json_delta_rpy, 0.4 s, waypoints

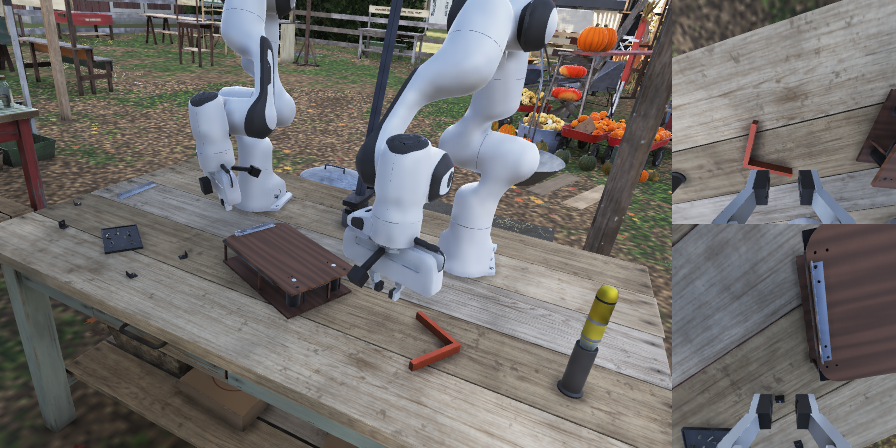R 372 -230 146, -13 9 -99, 54 84 0, 19. L 560 300 176, 0 0 -100, -26 -97 0, 24. Camera 1263 510 648, -82 -38 -43, -45 89 8

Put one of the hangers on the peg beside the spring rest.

{"right": {"position": {"x": 49.6, "y": -146.9, "z": 4.4}, "rotation": {"roll": 0.6, "pitch": 0.0, "yaw": -14.4}, "grip": 0.31}, "left": {"position": {"x": 0.1, "y": -0.3, "z": 0.2}}}
